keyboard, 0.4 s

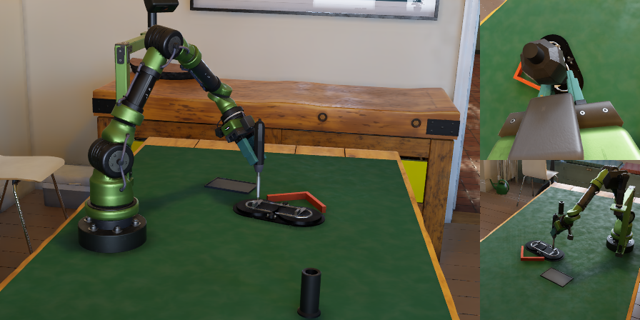R 62 536 1821, 50 76 -41, -63 0 -77, 28. Camera 1449, 1 29 96, 100 -3 0

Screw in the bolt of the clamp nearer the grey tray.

> d1 r2 w1 x28
